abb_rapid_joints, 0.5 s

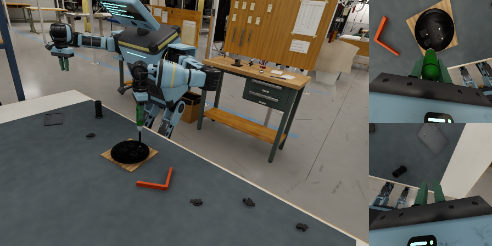R joints 113 58 -70 113 97 -107 27, 448 -292 1046, -1 1 -100, 49 -87 -1, 16. L joints 117 67 -86 113 93 -95 16, 447 347 982, -1 0 -100, -50 -86 1, 33. Torso joints 424. Base. Camera 1107 1060 1466, -73 -50 -47, -61 79 10
T_ROB_R: MoveAbsJ [113.0,58.0,-70.2,112.9,96.9,-106.8,26.6], vmax, fine, tool0;
T_ROB_R: g_MoveTo 16.0;
T_ROB_L: MoveAbsJ [116.5,67.3,-86.2,113.4,93.0,-94.8,16.2], vmax, fine, tool0;
T_ROB_L: g_MoveTo 32.6;
Set_torso [423.9];
Set_base [0.0,0.0,0.0];

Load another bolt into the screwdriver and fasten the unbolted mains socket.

T_ROB_L: MoveAbsJ [116.0,67.3,-86.4,113.6,92.4,-94.3,16.4], vmax, fine, tool0;
T_ROB_L: g_MoveTo 0.1;
